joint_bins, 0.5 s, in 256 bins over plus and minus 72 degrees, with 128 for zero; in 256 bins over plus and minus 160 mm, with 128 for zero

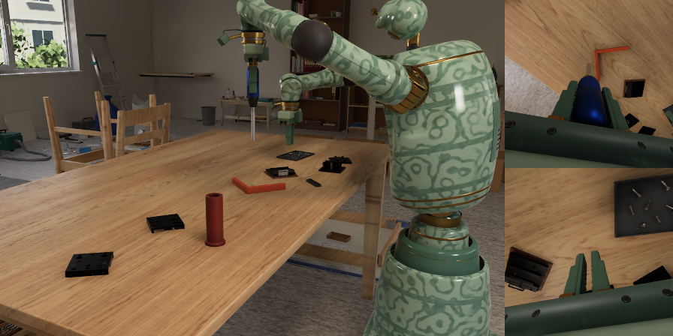R joints 106 23 -97 87 -120 101 36, 560 -91 88, -1 0 -100, -5 -100 0, 9. L joints 144 55 -107 94 -115 132 20, 503 330 321, 0 1 -100, 50 -87 -1, 35. Torso joints 208. Base. Camera -100 1509 427, 44 -86 -25, -89 -46 0

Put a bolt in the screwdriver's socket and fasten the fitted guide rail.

129 143 122 124 133 121 81 22 128 128 128 128 128 128 128 0 128 128 128 128
